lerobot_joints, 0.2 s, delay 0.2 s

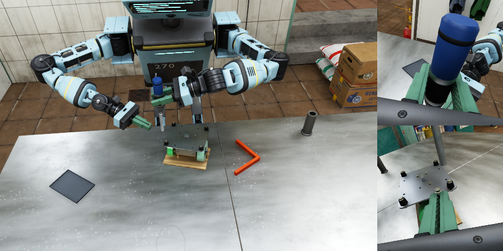R joints 117 67 -102 126 30 -1 -132, 508 -123 159, 49 84 -23, 86 -50 0, 3. L joints 125 27 -80 90 -43 36 -46, 558 -78 324, 3 -97 -25, -100 -3 0, 31. Torso joints 326. Base. Camera 1383 -8 948, -74 3 -67, 7 100 -3
{"right_j1.pos": 117.1, "right_j2.pos": 66.6, "right_j3.pos": -101.8, "right_j4.pos": 126.1, "right_j5.pos": 30.1, "right_j6.pos": -1.5, "right_j7.pos": -131.7, "right_grip.pos": 2, "left_j1.pos": 125.1, "left_j2.pos": 27.3, "left_j3.pos": -80.4, "left_j4.pos": 90.0, "left_j5.pos": -43.3, "left_j6.pos": 35.8, "left_j7.pos": -46.2, "left_grip.pos": 28, "t1.pos": 326.1, "forward.pos": 0.0, "left.pos": 0.0, "turn_left.pos": 0.0}

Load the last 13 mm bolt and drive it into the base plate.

{"right_j1.pos": 117.0, "right_j2.pos": 66.5, "right_j3.pos": -101.8, "right_j4.pos": 126.1, "right_j5.pos": 30.1, "right_j6.pos": -1.5, "right_j7.pos": -131.7, "right_grip.pos": 0, "left_j1.pos": 130.1, "left_j2.pos": 24.3, "left_j3.pos": -85.8, "left_j4.pos": 96.7, "left_j5.pos": -47.6, "left_j6.pos": 26.0, "left_j7.pos": -36.7, "left_grip.pos": 0, "t1.pos": 326.1, "forward.pos": 0.0, "left.pos": 0.0, "turn_left.pos": 0.0}
